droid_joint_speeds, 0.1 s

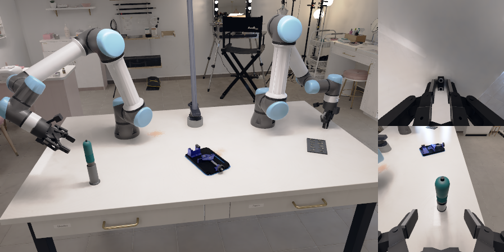R joints -51 18 93 70 63 -152, 520 -603 200, -1 74 -68, 100 1 0, 85. L joints -92 2 143 145 90 -60, 183 765 27, -1 1 -100, -52 85 1, 22. Camera 1625 -211 785, -89 9 -44, 12 99 -3

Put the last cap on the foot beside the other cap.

[0.00, 0.00, 0.00, 0.00, 0.00, 0.00, 0.00, 0.00, 0.00, 0.00, 0.00, 0.00, -0.09, 1.00]
